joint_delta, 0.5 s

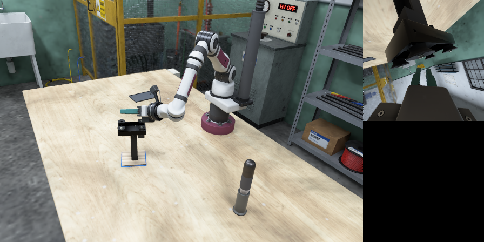R joints -28 46 96 -106 90 -42, 489 -5 199, 44 -84 -31, 87 31 39, 14. Camera 830 913 728, -48 -72 -50, -85 52 6

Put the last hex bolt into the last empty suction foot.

R614449513626463778500
